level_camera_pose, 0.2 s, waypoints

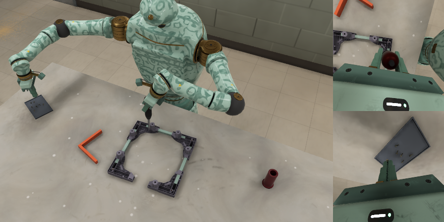R -694 1079 1086, 1 100 0, 13 0 -99, 2. L -90 954 883, -39 90 19, 44 0 90, 32. Base. Camera 1134, 0 74 67, 100 0 0
R327770521501600500513500401002 L478739471461590519544500590032 B500500500

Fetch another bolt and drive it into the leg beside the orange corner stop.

R327770522501600500513499401000 L478739471461590519544500590022
